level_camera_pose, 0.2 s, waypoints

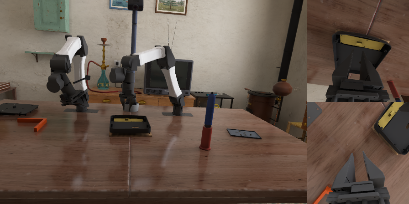R -330 293 1063, 41 89 19, 83 -28 -47, 27. L -120 305 1079, 0 100 -8, 99 1 17, 24. Camera 386, 2 23 97, 100 -7 0
R417573516541589519583472453027 L470576520500600492599501517024

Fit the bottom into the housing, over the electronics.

R407574511541591510585466460024 L470576520500600493599501517024
